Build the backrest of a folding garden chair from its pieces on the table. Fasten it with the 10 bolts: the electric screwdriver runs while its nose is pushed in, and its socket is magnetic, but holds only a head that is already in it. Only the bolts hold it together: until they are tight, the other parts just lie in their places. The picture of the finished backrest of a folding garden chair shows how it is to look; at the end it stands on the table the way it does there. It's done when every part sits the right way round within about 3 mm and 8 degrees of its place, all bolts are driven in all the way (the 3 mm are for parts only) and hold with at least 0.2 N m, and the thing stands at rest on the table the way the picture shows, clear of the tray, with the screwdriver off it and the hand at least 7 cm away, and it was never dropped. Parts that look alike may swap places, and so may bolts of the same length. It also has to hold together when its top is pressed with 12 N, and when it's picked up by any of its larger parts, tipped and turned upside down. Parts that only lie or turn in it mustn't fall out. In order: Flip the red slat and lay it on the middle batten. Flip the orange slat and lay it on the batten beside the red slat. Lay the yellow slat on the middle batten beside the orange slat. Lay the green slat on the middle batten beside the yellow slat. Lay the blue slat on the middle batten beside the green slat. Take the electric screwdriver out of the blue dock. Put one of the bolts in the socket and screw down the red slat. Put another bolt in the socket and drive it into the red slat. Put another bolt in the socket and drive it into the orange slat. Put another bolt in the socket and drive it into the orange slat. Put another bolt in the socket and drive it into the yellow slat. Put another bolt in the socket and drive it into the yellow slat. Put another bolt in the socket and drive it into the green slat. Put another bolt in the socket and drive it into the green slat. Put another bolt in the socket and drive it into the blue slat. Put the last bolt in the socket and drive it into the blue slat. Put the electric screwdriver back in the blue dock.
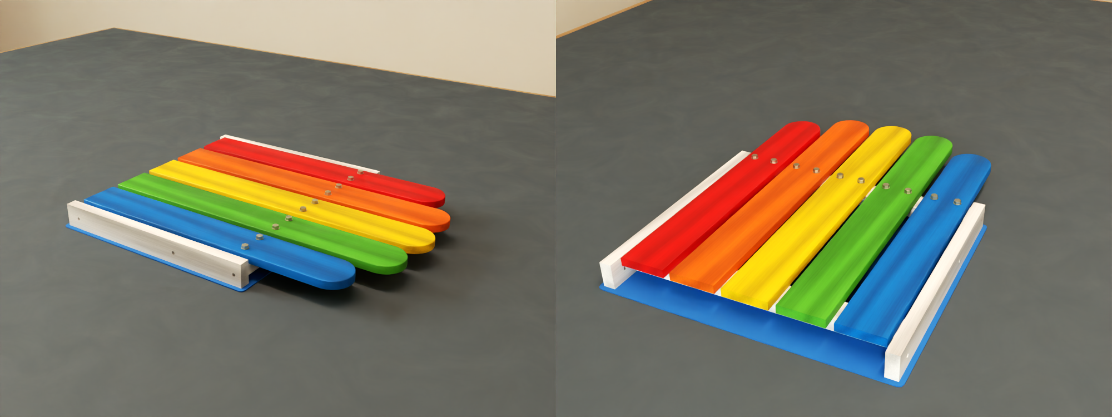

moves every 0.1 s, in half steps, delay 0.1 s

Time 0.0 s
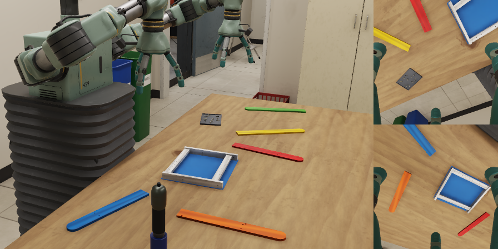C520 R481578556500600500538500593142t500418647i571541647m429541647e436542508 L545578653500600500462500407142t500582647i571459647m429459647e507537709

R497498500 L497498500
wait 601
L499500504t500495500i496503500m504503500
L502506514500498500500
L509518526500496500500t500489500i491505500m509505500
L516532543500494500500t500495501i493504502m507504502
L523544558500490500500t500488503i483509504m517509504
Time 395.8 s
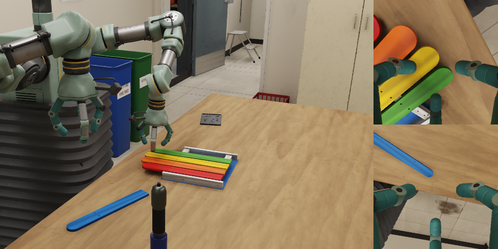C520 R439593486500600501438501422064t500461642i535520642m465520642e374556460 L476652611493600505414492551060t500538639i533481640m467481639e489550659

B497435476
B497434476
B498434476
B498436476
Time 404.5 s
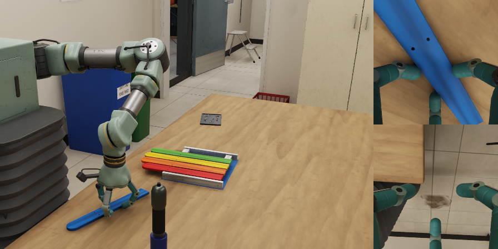C520 R396593411500600501425501434064t500461642i535520642m465520642e329555399 L455662526494600506425492566046t500533635i525484634m475484633e478559575

L499450502
L498464503
L499480502
hold
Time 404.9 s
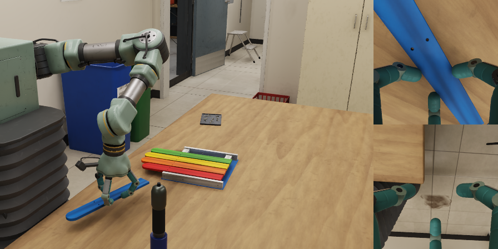C520 R395593411500600501425501434064t500461642i535520642m465520642e329556399 L455655526494600506425492566044t500533634i523484632m477484632e477555576

hold
hold
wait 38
L499496504500498500500
L501490506500496500500
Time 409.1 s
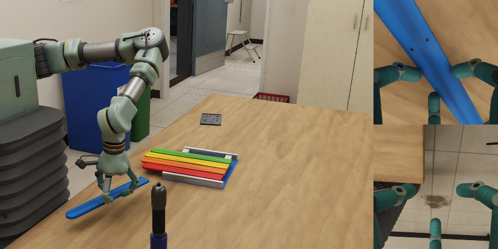C520 R395593411500600501425501434064t500461642i535520642m465520642e329556399 L455654526494600506425492566044t500533634i523484632m477484632e477554576

L503484510500490500500
L510478520501476498500
L518476530502458497500
L529474542503436495500
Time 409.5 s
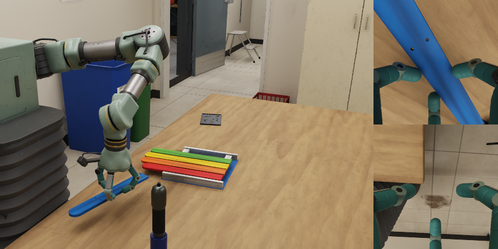C520 R395593411500600501425501434064t500461642i535520642m465520642e329556399 L456651528494600506417492555044t500533634i523484632m477484632e477552580

L537474551505420493500
L544476563505406493500
L546480570506398492500
L545482571506394492500
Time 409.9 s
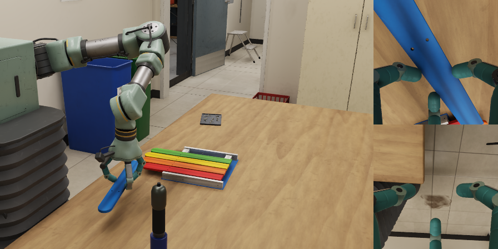C520 R395593411500600501425501434064t500461642i535520642m465520642e329556399 L464647538495600506400495504044t500532634i523484632m477484632e477551594

L545484571506394492500
L542486572506394492500
L541486571506394492500
L539488569506394492500
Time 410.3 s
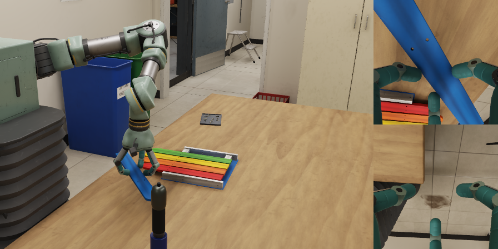C520 R395593411500600501425501434064t500461642i535520642m465520642e329556399 L472645551496600506419500441044t500532634i523484632m477484632e475552609

L542488569506394492500e482502566
L541490571506394492500
L542490572505394489500
L542492572505394489500
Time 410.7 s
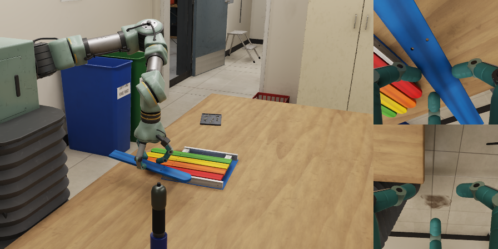C520 R395593411500600501425501434064t500461642i535520642m465520642e329555399 L479643563496600507472506404044t500532634i523484632m477484632e471553621

L543494570504394491500
L545498569504394491500
L546502567504394491500
L546504567505394489500
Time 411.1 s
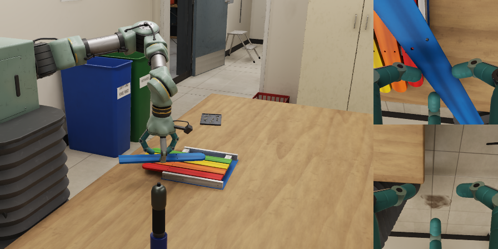C520 R395593411500600501425501434064t500461642i535520642m465520642e329555399 L487643575497600508537508408044t500532634i523484632m477484632e467556632

L545506569503394490500
L543508570503394490500e479516537
L544510573503394490500
L544510573503394490500
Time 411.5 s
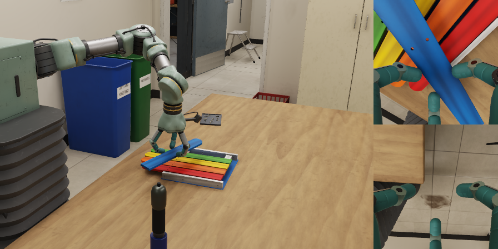C520 R395593411500600501425501434064t500461642i535520642m465520642e329556399 L496645588498600508587506450043t500532634i523484632m477484632e463560639

L542510572503394490500
L542510572503394490500
L543512570504394488500
L542516572504394488500
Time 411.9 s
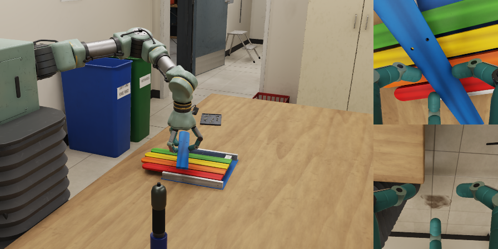C520 R396593411500600501425501434064t500461642i535520642m465520642e329556399 L504647600499600509599500514043t500532634i523484632m477484632e460564645

L542518569503394490500e493518510
L542520569501394488500
L544520566501398488500
L539518559501408488500
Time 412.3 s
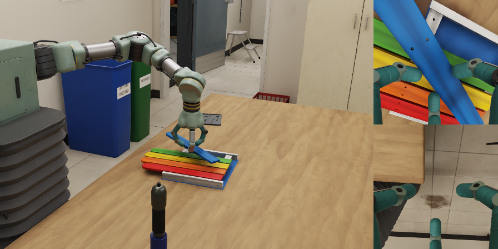C520 R396593411500600501425501434064t500461642i535520642m465520642e329556399 L512651613499600509569494572043t500532634i523484632m477484632e458567647

L533514550501422491500
L522510538500442493500
L514506525501460496500
L508502513501478496500
